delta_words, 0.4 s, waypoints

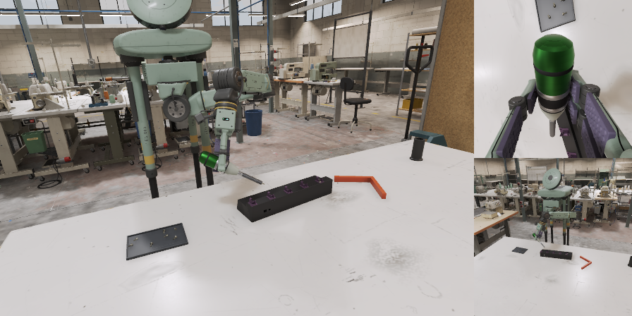R -58 268 688, -12 89 -44, -15 42 89, 37. Base. Camera 429, -2 34 94, 100 6 0

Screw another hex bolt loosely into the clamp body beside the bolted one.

R right 90 up 23 away 17 tipnear 10 ccw 18 tipleft 20 close 16 B500500500
